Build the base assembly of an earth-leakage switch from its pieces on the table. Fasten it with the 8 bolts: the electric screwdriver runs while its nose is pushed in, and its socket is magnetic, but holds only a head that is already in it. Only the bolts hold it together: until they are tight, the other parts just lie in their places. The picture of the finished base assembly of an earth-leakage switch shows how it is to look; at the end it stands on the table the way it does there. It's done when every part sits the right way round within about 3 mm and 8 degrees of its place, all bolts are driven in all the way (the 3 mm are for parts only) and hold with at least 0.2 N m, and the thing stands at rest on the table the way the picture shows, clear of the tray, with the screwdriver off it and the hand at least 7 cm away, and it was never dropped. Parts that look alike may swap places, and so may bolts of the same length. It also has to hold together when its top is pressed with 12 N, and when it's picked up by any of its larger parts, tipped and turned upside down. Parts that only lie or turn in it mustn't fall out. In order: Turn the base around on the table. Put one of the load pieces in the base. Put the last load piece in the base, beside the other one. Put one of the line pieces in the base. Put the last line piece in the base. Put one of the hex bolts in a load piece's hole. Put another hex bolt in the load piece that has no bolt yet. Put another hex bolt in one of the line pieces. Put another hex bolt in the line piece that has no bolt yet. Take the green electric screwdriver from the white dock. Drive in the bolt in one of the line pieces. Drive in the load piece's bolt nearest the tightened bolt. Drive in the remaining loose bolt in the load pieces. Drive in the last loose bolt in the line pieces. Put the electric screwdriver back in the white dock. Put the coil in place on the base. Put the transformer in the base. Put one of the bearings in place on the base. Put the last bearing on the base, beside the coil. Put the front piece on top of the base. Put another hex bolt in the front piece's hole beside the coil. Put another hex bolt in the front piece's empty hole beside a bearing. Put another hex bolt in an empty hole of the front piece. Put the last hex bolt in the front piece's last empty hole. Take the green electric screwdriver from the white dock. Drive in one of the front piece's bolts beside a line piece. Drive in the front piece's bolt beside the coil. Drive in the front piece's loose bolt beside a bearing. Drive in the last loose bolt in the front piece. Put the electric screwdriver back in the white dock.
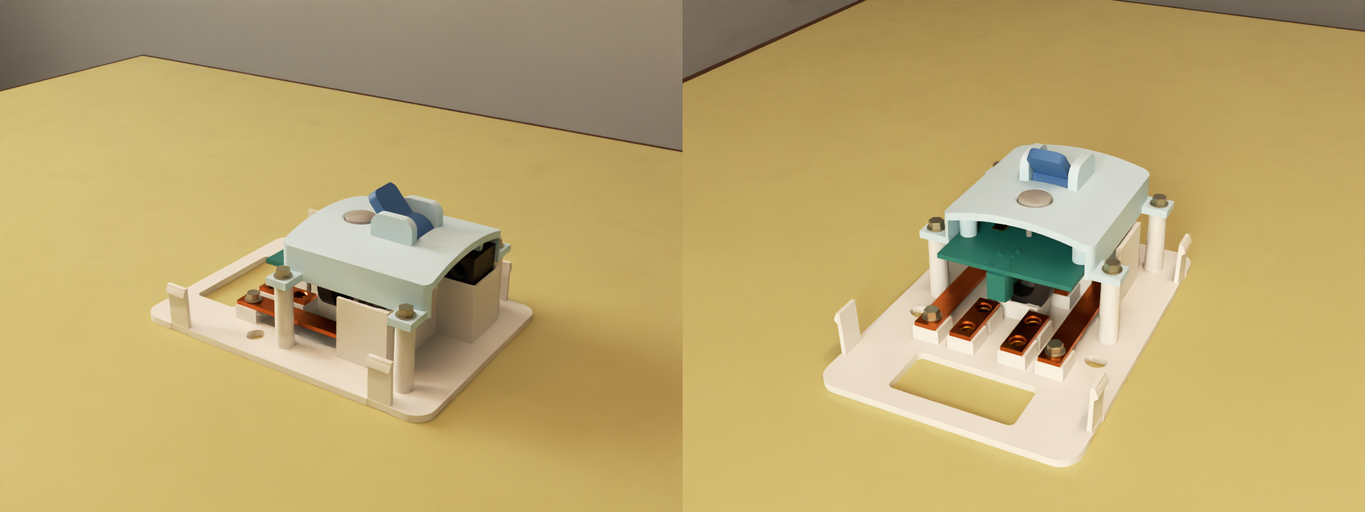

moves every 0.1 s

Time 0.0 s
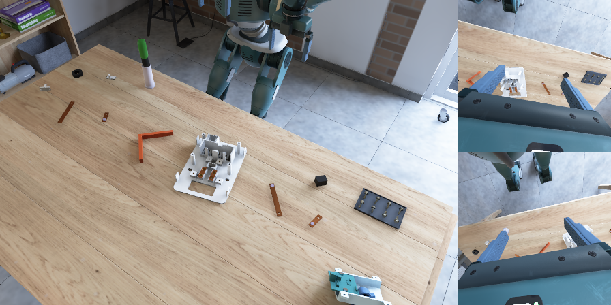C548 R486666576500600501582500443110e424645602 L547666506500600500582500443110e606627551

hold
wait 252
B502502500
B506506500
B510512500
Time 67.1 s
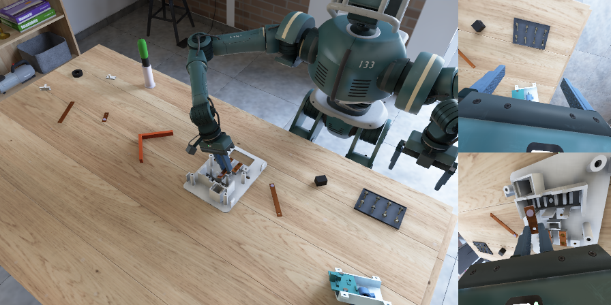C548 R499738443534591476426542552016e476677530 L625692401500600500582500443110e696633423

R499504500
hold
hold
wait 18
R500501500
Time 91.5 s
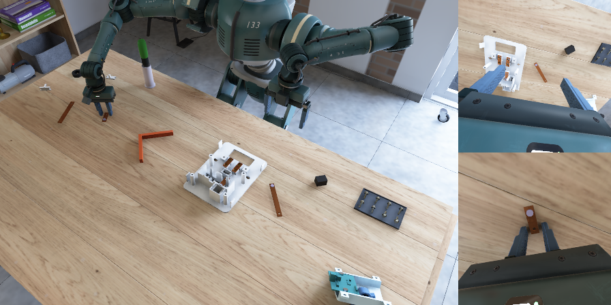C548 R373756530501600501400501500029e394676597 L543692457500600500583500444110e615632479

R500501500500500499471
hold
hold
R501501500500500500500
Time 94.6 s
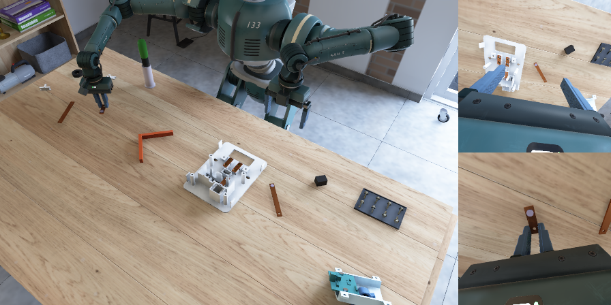C548 R374745529501600500400501500016e395673599 L544692456500600500583500444110e616632479

B500522500
B500527499
B500531499
B500534499
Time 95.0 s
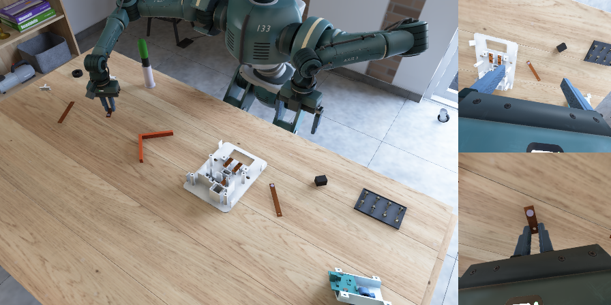C548 R383745524501600501400501500016e403673593 L553692450500600500583500444110e624632472

B499534500
B499532500
B500529499
B500525499
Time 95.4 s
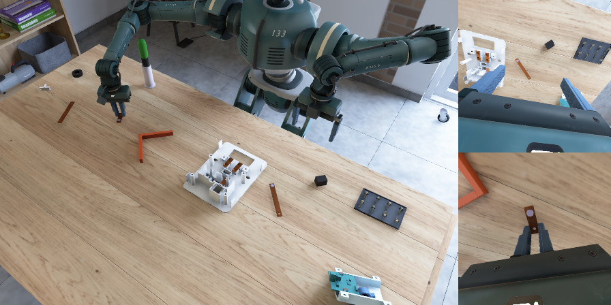C548 R395745516501600501400501500016e415673586 L564692443500600500582500443110e636632465

B500519500
B500512500
B500505500
hold
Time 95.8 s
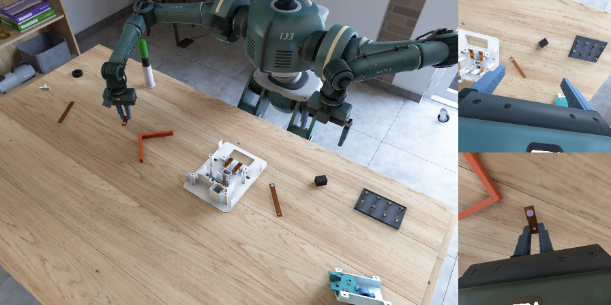C548 R400745513501600501400501500016e420673583 L569692439500600500582500443110e641633461

hold
hold
hold
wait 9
R501499499
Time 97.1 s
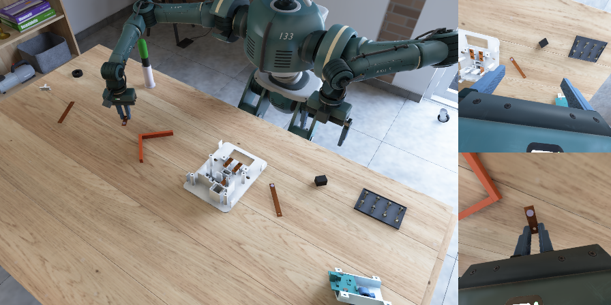C548 R399745513501600501400501500016e420673583 L569692439500600500582500443110e641632461

R504498497500501500500
R509496494499502499500
R516493489499503498500
R523490484498504497500
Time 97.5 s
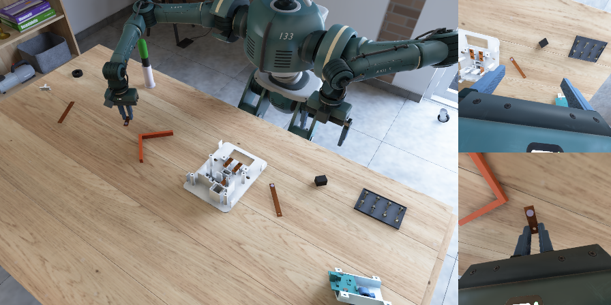C548 R403743510503600500400503503016e420673582 L569692439500600500582500443110e641632461

R530488478498506496500
R536487475498507496500
R540488472497507495500
R542489471497507495500
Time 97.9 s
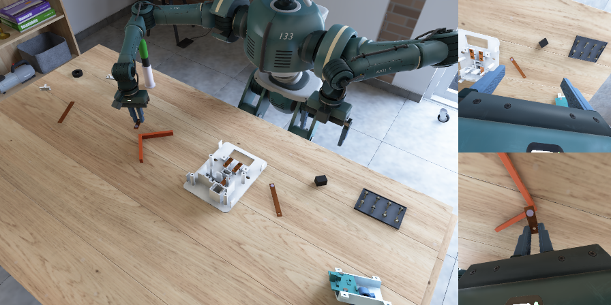C548 R418738500508600496401509512016e419672577 L569692439500600500582500443110e641632461

R543491471497508495500e499497479
R543491471497508495500
R543492471498508494500
R542493470498508494500
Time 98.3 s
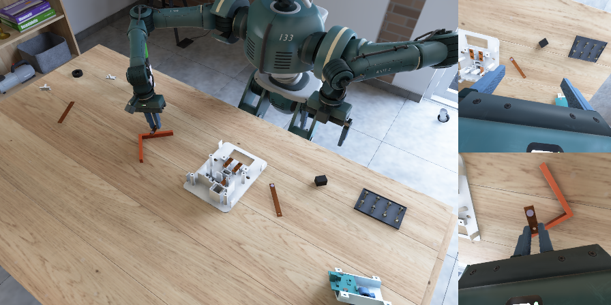C548 R436734488515598491404517523016e419672567 L569692439500600500582500443110e641633462

R542495470498508494500
R542495470497508494500
R542495470498507494500
R542496471498507494500
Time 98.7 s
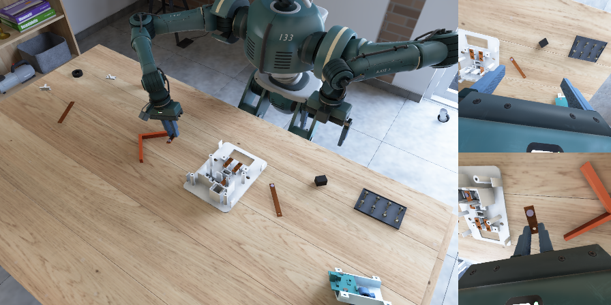C548 R454732476522597487409525533016e421673555 L569692439500600500582500443110e641633462

R542496470498508494500
R542498471498508494500
R541499471498507494500e512501469
R540501471498507494500 Le500497499
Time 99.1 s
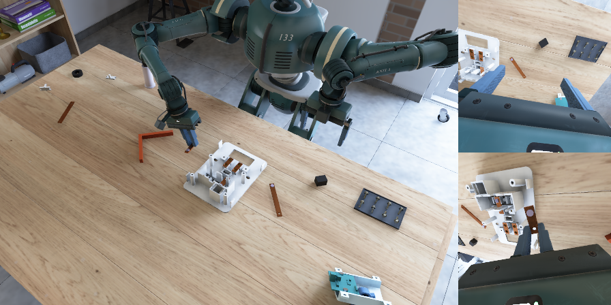C548 R472731464528594482416534543016e426674542 L569692439500600500582500443110e641633462

R540503471499507494500
R537507473499507494500
R530512478499506495500
R522512483499505497500
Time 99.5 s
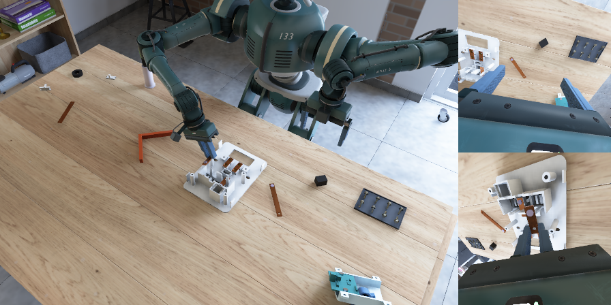C548 R487734453534591478424541550016e433677530 L569692439500600500582500443110e641632461

R515513490499503498500
R508512494
R503509498
R500506500
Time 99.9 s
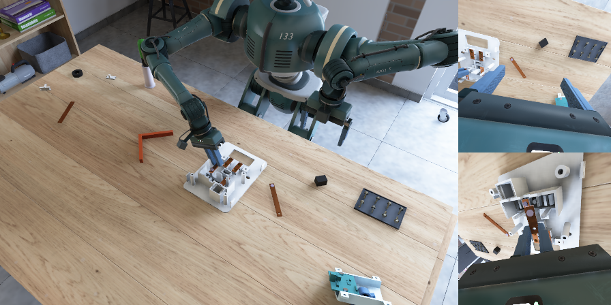C548 R492739449535591476426542552016e435680527 L569692439500600500582500443110e641632461

hold
hold
hold
R500500500
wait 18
R499499499
R498500499501500501500
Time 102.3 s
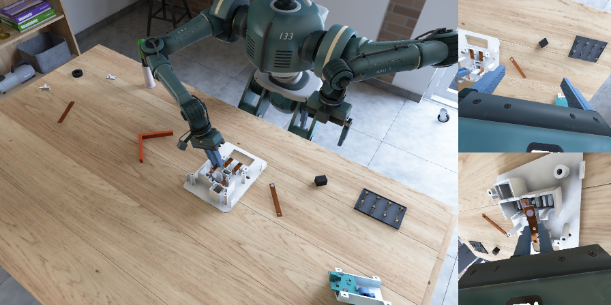C548 R492740449535591476426542552016e435680527 L569692439500600500582500443110e641632461

R497501498
R498503499
R499504500
R500505500
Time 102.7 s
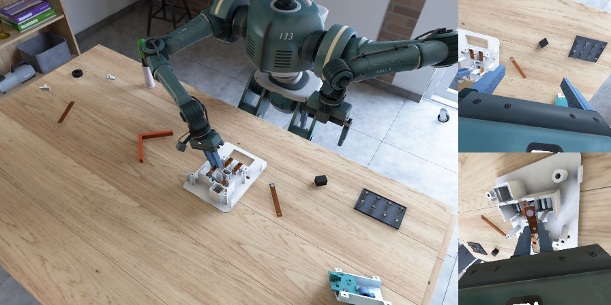C548 R491740449534591477425541552016e436680526 L569692439500600500582500443110e641632461

R500506500
R500506500
R500506500
R500506500501501501500
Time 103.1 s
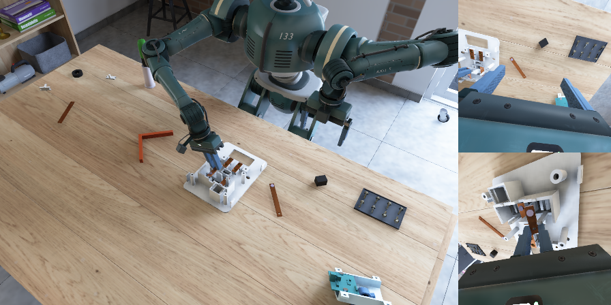C548 R491743449534591477425541552016e436681526 L569692439500600500582500443110e641632461

R500506500501501502500
R500506500503500505500
R500506500505500508500
R500506500507500510500
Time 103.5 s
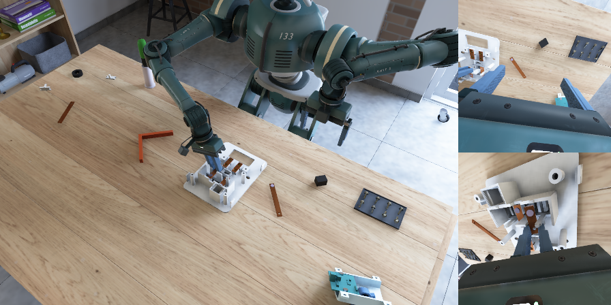C548 R491746449528594481423534554016e439681523 L569692439500600500582500443110e641632461

R500505500508500511500
R500505500508500511500
R500505500507500511500
R500505500507500510500
